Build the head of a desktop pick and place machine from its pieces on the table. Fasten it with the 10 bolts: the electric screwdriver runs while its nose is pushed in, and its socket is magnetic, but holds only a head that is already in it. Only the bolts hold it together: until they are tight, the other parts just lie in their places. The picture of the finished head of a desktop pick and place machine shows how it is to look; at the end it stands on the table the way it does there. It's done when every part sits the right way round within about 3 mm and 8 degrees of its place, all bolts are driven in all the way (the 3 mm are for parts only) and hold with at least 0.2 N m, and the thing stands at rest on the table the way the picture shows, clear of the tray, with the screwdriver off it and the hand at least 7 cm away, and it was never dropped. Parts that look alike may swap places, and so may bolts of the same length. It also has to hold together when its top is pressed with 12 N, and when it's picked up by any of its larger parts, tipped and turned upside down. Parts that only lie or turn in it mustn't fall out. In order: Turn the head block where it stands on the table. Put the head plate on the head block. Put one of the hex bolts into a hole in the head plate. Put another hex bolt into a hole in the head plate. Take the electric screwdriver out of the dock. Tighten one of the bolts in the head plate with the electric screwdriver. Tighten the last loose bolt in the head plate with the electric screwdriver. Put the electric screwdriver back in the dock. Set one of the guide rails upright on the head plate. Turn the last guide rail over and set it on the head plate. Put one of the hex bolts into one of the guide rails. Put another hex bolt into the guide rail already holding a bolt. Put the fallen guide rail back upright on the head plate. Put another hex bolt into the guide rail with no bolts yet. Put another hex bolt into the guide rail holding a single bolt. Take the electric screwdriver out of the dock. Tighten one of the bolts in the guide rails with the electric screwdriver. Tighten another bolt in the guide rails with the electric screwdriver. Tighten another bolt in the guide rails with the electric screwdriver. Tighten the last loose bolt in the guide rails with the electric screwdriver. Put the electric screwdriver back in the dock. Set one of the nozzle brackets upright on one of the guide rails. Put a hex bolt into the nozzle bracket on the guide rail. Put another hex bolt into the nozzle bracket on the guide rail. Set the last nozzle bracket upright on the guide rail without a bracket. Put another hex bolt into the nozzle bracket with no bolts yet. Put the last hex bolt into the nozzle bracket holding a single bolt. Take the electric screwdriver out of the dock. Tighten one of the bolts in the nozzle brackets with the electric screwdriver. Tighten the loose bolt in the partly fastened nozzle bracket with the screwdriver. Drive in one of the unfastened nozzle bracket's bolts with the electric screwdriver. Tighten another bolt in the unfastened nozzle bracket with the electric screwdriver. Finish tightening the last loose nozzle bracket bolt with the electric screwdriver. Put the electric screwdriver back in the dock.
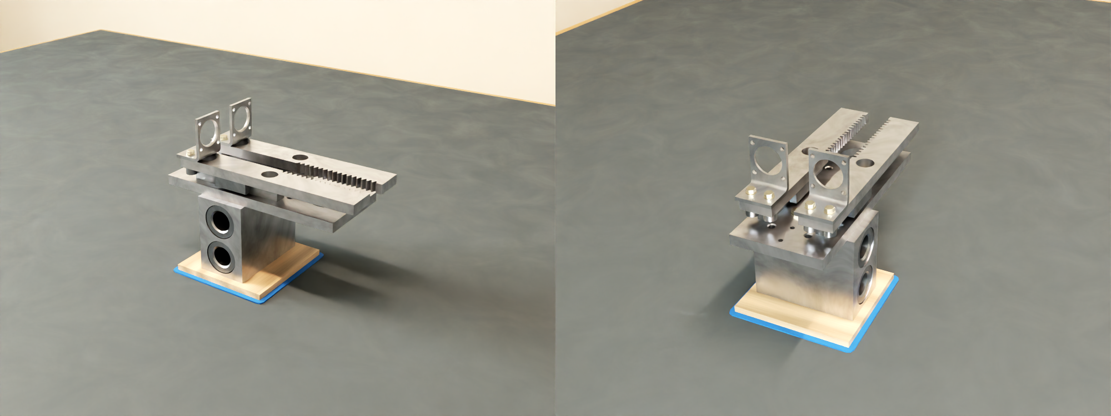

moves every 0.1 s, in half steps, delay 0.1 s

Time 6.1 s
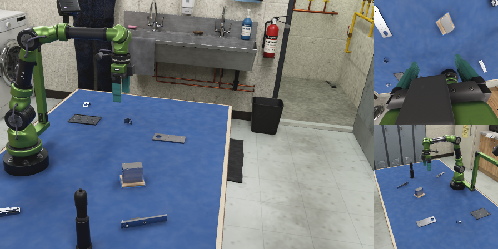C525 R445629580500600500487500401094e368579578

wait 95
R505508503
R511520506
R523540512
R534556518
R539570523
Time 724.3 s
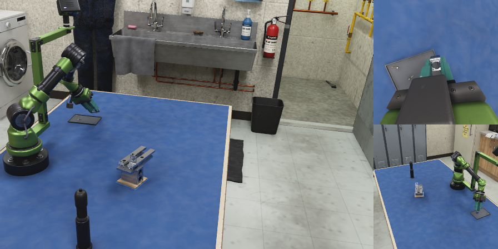C525 R395694687548581532587459474025e393600612

R535508393465504489500
R535510391463506489500
R533510389462506491500
R531508390460506494500e494486479
R529506390456508497500
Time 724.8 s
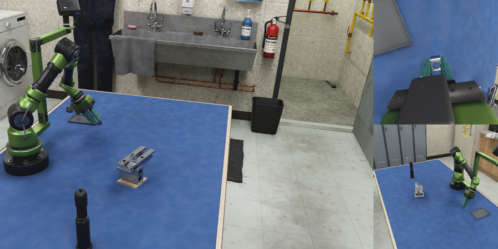C525 R403696660556583505582445485025e390594606

R528502388455510499500
R526496389454510503500
R524494387450510506500
R520494386447514513500e509502492
R518494386446516517500
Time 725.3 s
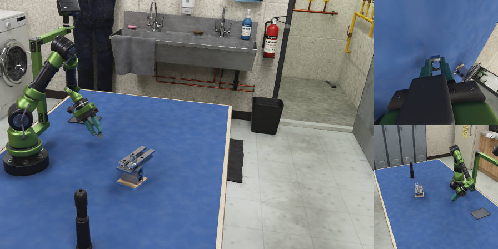C525 R410696630553578465583445503025e388591601

R521496383446520523500
R524496385447524529500
R528494388450528537500
R532492396455530542500e547532489
R536496407462530542500
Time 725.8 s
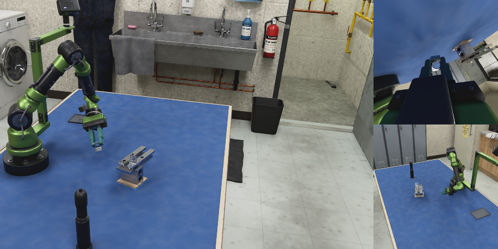C525 R417694596515558420597477502025e398597598

R541502420468530543500
R534518444478524533500
R519536474491512516500
R509542492497502505500
R504536499
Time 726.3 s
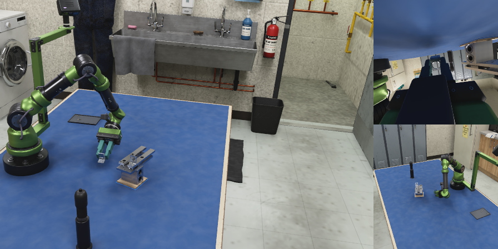C525 R424700584488544411599500486025e409609599

R500526502
R500518502
R500512502
R500508502
R500510502
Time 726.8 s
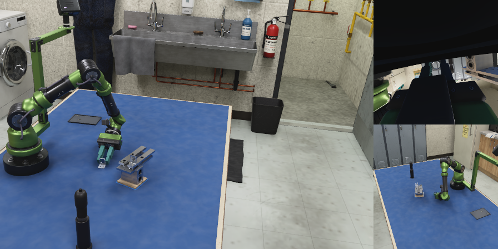C525 R424704584488543411599500487025e411613600

R500510502
R500510500
R500508498
hold
R500508498
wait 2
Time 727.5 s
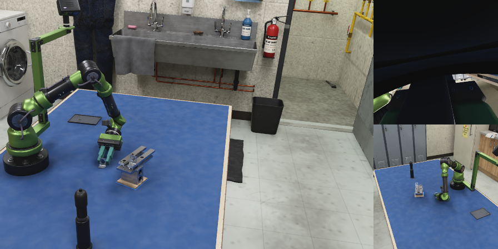C525 R424705585488543410599500487025e411614602

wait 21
R500506498
R500502498502500500500
R502500500500500500500
hold
R500500500500500500515
R500500500500500500507
hold
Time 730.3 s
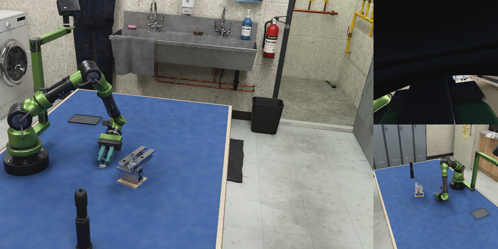C525 R425705585488543410599500486029e411614602

hold
R500496500
R500486500e496490491
R500472500
R500458500
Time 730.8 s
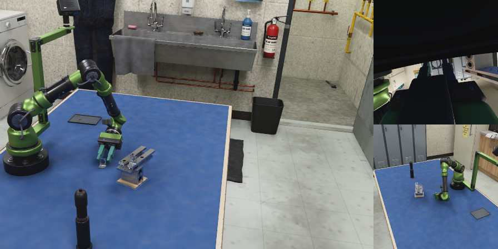C525 R425702585488543411599500486032e410612600

R495452495507500503500
R485454487525504511500
R478464482540510518500
R474478483553512520500
R473490489560510516506
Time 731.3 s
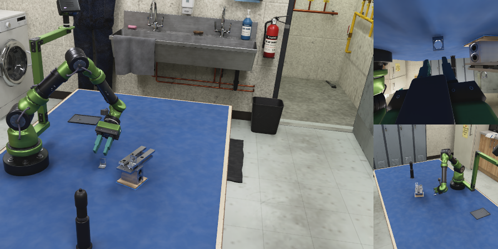C525 R420692582477564427597515483032e400596586

R480498500563508508500
R490500510565506497500
R502500512562506485500
R515498511558508476500
R527498513552508467500
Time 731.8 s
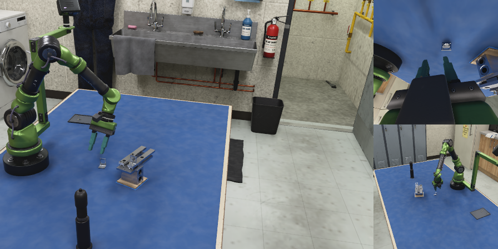C525 R419691583481595476598517488038e380584570

R533504510542506465500
R524518505529504474500
R513526503517504484500e500504480
R505522503
R502512502502500498500
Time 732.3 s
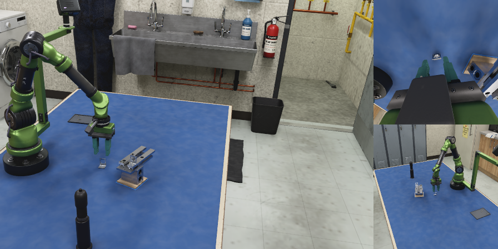C525 R424695585500600500599500486038e374582566

hold
R500502500
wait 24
R500502500
R501510496
R501518494
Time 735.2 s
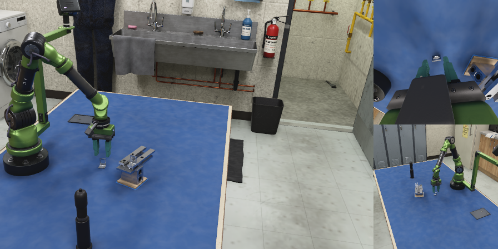C525 R424696585501600500599499487038e375582565

R500520498
R500518500
R500516500
R502514500
R502512500
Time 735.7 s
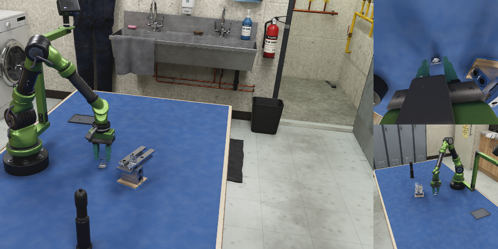C525 R425701584501600500599499487038e379584564

hold
R500502500
R500502500500500500462
hold
hold
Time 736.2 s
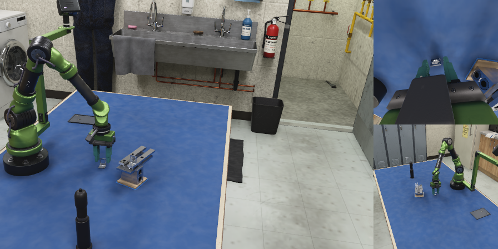C525 R425703584500600500599500486038e381585563

hold
hold
hold
hold
hold
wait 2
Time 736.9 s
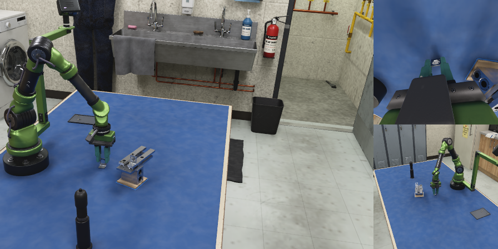C525 R425703584500600500599500486025e381585563

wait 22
R500498500
R500486500
R502470498
R514448489500504500500
R528434478500510500500
R547430468500514500500
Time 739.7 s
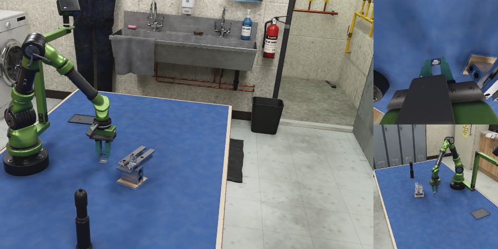C525 R428692582501600500599499483025e373582565

R561430459500518502500
R568432454500520502500
R572436451500520500500
R568446445500522498500
R564460444500522500500
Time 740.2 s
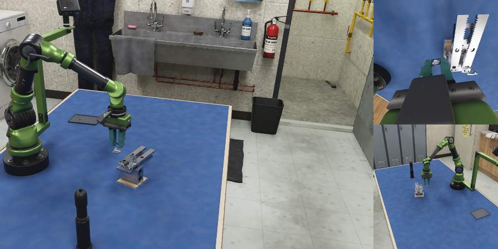C525 R446675569500600500594500465025e376583561

R550488453500518500500
R532514467500514498500
R517520484
R507514496
hold
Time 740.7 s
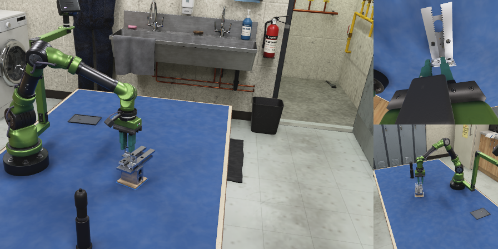C525 R454676562501600500590500455025e382587557

hold
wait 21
R498500498
R494502489
R490506482
R487510478
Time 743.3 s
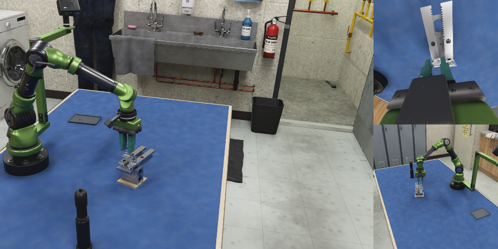C525 R453676560501600500590499456025e381587557

R488510480498500500500
R494508489
R497508496
hold
R500504502
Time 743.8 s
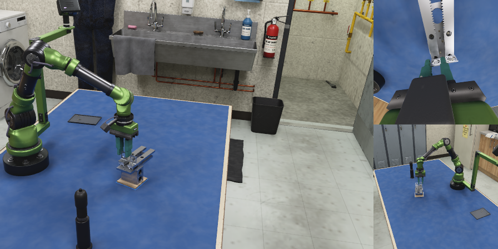C525 R451679557501600500590499456025e381587556

R500504502
hold
R500504500
hold
hold
hold
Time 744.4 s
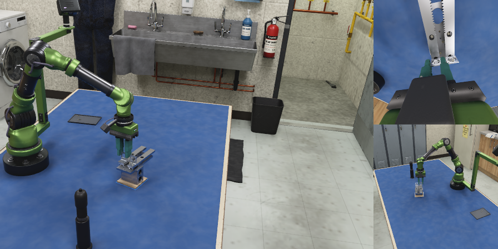C525 R451679557501600499590499456025e381587556

hold
hold
hold
hold
hold
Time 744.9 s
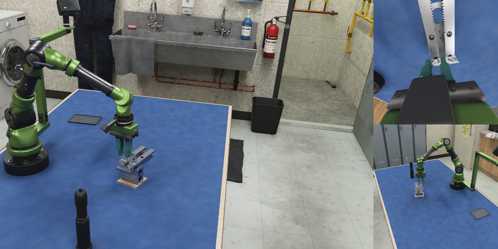C525 R451679557501600499590499456025e381587556

hold
hold
hold
R498506500
hold
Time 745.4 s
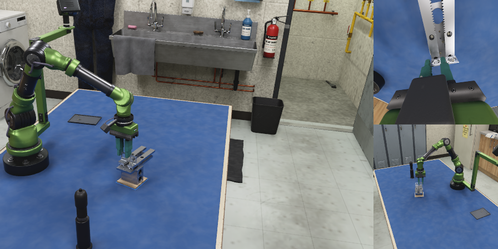C525 R451679557501600499590499456025e381587556

hold
hold
hold
hold
hold
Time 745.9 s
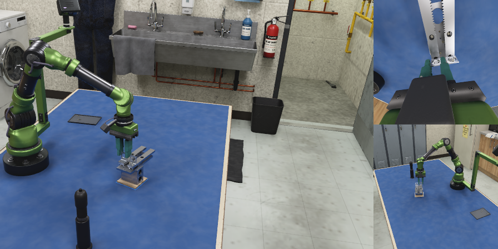C525 R451679557501600499590499456025e381587556

hold
hold
hold
hold
hold
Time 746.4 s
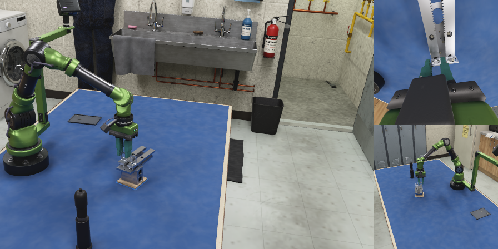C525 R451679557501600499590499456025e381587556

hold
hold
hold
hold
hold
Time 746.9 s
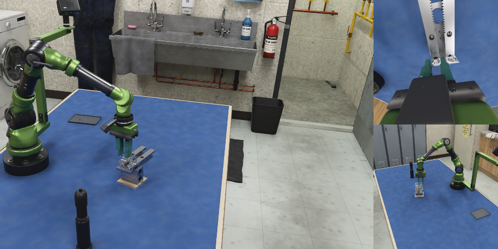C525 R451679557501600499590499456025e381587556

hold
hold
hold
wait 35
R500506500500500500515
R500506500500500500503
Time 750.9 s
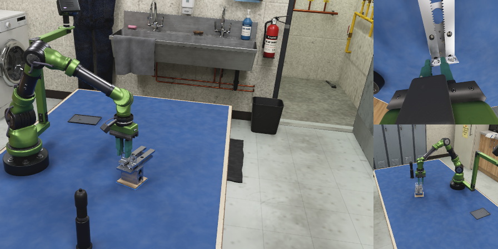C525 R451679557501600499590499456025e381587556

hold
R500496500
R500482500
R500464500
R498448502
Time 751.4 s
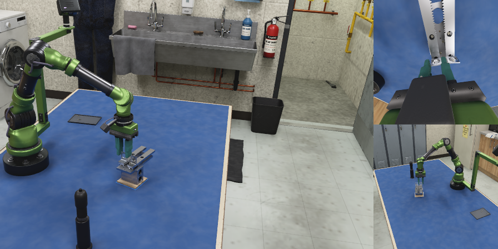C525 R451678557501600499590499456028e380587556

R501456524500504502500
R510478559502510502500
R515500585502514502500
R514512591500516502494
R511518596500516502500e532512516
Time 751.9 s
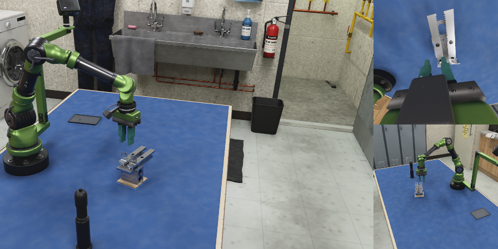C525 R453670571500600500586500449028e382586562

R506520599500514502500
R500522600500514502504
R494522599500516502500
R489522598502516502500
R487520597502514502500
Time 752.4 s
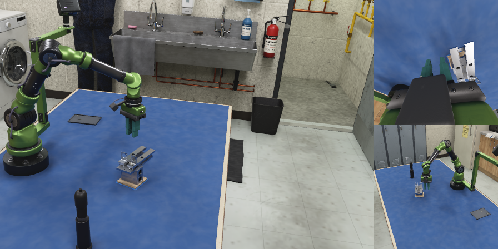C525 R453676595498600500578502438022e388588568

R481520596500514502500
R472518595500516502500
R464520595500516502500
R460522594500516502500
R457522590500514502500
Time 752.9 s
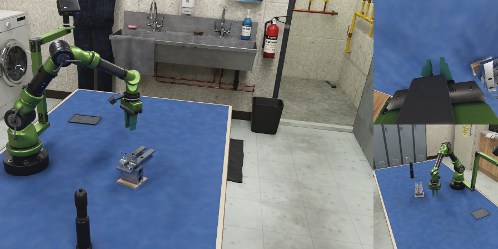C525 R447681622496600501569503427022e394591578

R454518587500514502500
R451514581500516502500
R448512578500516502500e507510535
R444516577499514504500
R438518578499514504500
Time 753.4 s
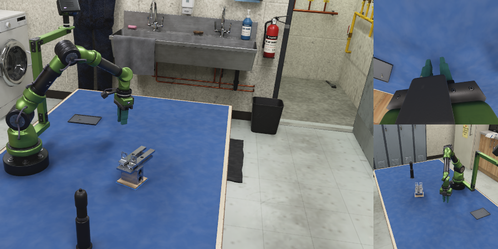C525 R434686645494600501557504418022e395593589

R434518575498514502500
R431518571498516502500
R428516568500516502500
R428514566500514502500
R425512562499514504500
